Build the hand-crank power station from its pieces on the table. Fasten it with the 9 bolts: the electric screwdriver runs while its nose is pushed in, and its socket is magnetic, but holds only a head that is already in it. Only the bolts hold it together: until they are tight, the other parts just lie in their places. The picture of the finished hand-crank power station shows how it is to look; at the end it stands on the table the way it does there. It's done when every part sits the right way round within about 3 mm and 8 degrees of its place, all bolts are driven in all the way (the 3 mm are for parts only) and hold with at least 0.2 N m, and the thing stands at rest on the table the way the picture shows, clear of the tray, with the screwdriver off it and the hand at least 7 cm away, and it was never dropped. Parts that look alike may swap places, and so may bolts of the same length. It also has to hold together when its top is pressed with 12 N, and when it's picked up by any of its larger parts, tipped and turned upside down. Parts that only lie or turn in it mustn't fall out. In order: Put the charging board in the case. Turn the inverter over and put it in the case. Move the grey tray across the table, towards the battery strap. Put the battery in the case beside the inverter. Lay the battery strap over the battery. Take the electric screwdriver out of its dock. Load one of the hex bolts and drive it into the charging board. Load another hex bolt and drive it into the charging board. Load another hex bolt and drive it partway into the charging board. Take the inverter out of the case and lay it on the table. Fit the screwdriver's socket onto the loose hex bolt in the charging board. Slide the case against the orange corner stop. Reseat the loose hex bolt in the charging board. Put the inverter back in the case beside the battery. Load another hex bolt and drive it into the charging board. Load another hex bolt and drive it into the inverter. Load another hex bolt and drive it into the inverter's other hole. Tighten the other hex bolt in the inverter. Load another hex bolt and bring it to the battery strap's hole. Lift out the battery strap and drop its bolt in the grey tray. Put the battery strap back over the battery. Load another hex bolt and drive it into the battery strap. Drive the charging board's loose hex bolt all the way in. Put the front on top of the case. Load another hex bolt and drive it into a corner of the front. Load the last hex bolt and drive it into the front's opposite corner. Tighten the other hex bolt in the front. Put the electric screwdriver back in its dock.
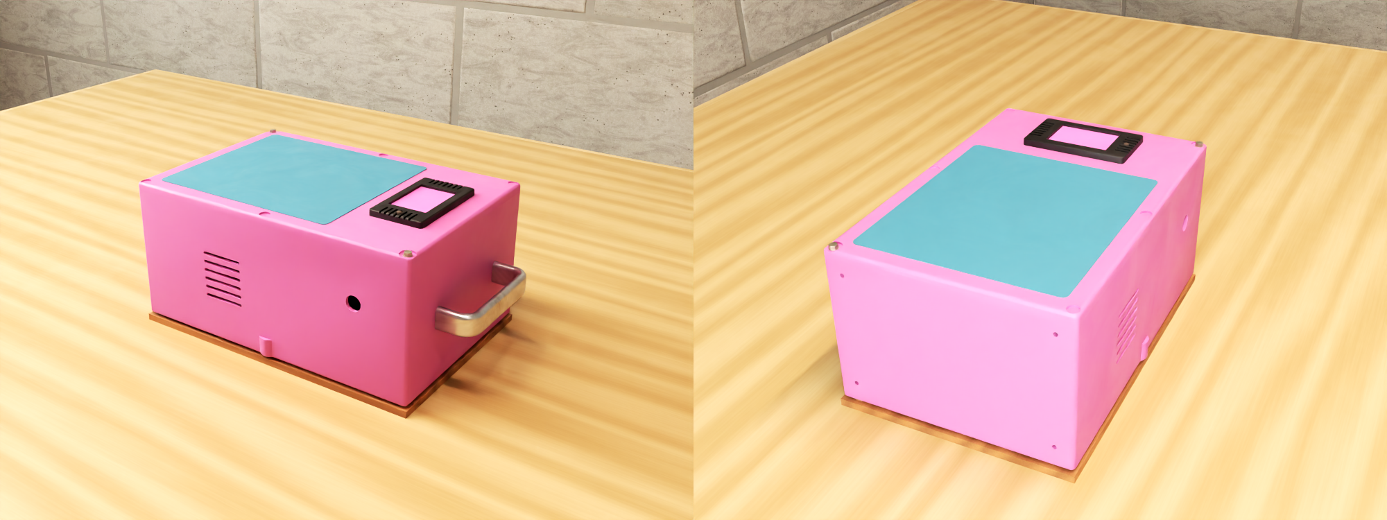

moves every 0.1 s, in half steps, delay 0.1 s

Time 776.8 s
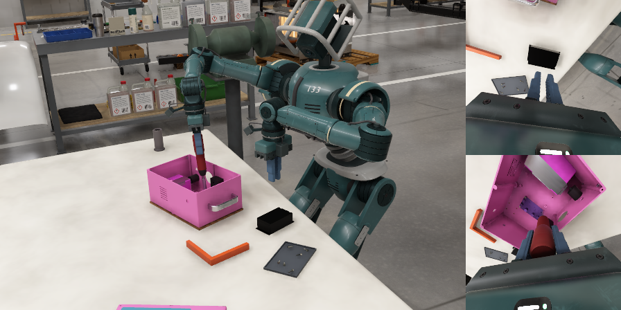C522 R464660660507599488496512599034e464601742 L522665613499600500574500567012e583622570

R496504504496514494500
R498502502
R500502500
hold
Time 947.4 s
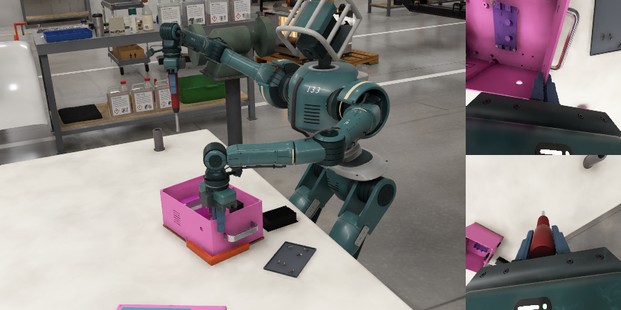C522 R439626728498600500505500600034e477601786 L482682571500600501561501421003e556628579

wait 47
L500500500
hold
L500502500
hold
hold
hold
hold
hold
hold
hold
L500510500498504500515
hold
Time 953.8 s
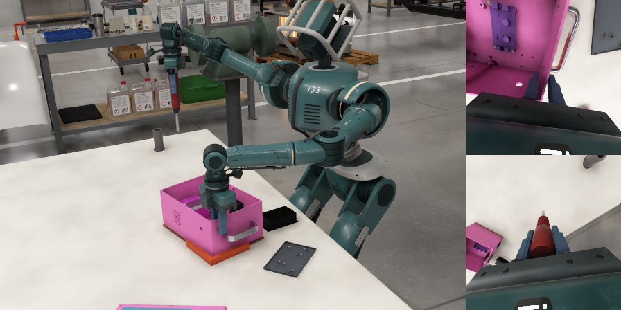C522 R439626728498600500505500600034e477601786 L482683571500600500560500420018e556629579

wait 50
L500496500
L500490500
L500480502
L498470502
L498462500
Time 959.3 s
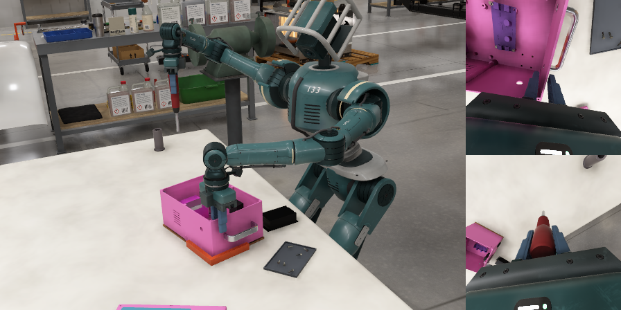C522 R439626728498600500505500600034e477601786 L482681571500600500560500420018e556628579

L500460500
L500458500
L500458500
L500462498
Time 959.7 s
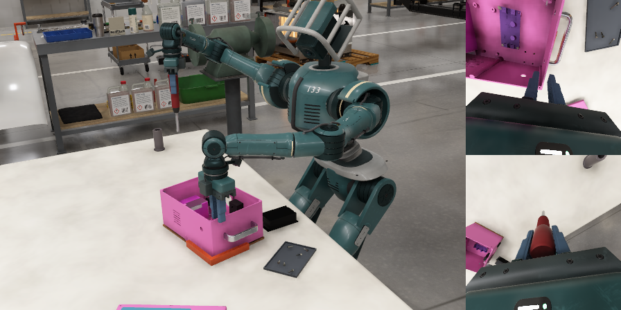C522 R439626728498600500505500600034e477601786 L482673571500600500560500420018e556624580

L502468498
L502478498
L500486500
L500494500
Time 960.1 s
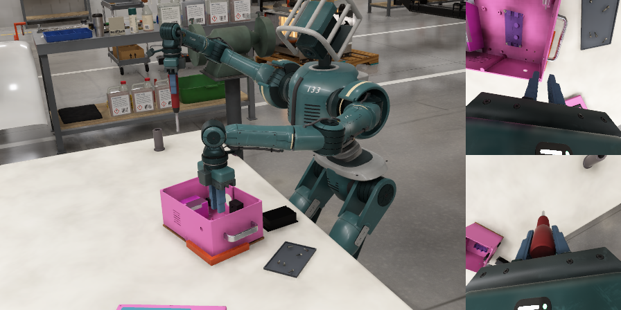C522 R439626728498600500505500600034e477601786 L482666571500600500560500420018e556621580

hold
hold
hold
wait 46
L500500502500500500482
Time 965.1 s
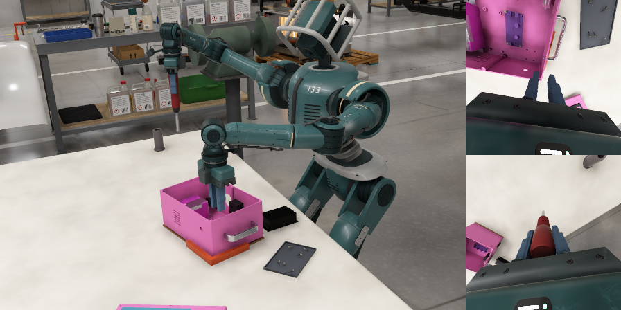C522 R439626728498600500505500600034e477601786 L482665571500600500560500420018e555621580

L500500512500498500500
L499500526500496500500
L500500550500494500500
L497500576500492500500
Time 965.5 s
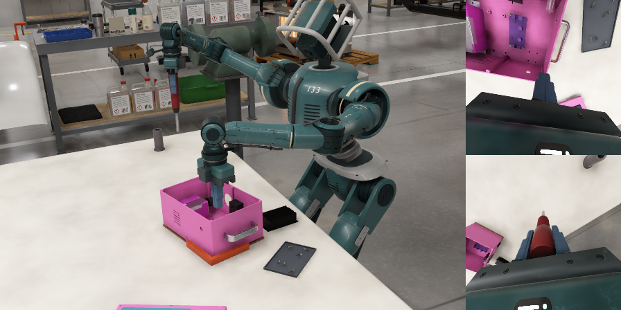C522 R439626728498600500505500600034e477601786 L481665575500600500561500421000e556621580

L497498594502490500500
L496498602502490500500
L496498602502488500500
L496498600500488500500
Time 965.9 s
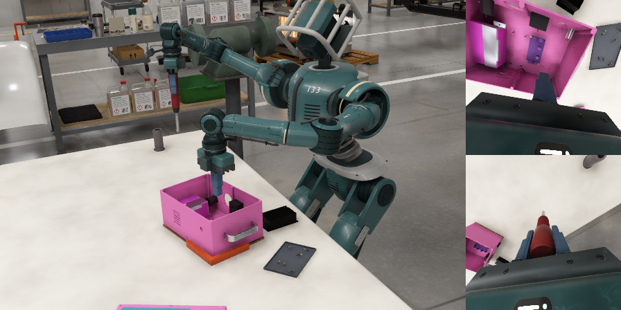C522 R439626728498600500505500600034e477601786 L481665595500600501567501426000e554621581

L495506588500490500500
L495518570502494500500
L498536544502496500500
L499550522
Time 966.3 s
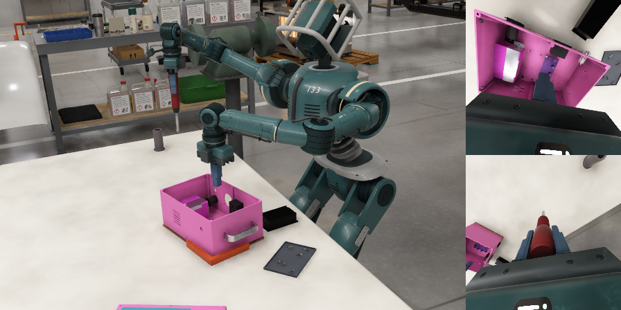C522 R439626728498600500505500600034e477601786 L480668612500600501571501430000e550622584

L500560508
L500562504
L502558502
L502550502
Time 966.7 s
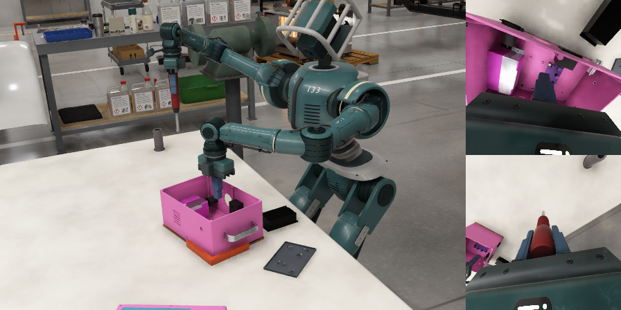C522 R439626728498600500505500600034e477601786 L479680614500600501572501431000e549628585

L500536500
L500524500
L500510500
L500504500
